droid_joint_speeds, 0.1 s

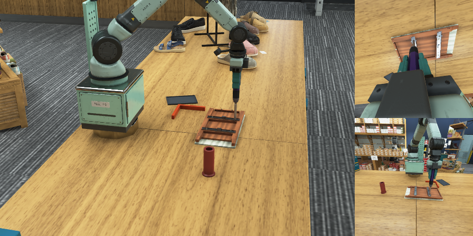R joints -25 43 -10 93 10 45 12, 501 141 196, 0 1 -100, -2 -100 -1, 27. Camera 688 -1697 901, -21 88 -43, 97 23 -1

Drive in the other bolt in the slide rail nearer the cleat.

[-0.19, -0.29, -0.08, 0.62, -0.06, -0.71, 0.10, 0.99]
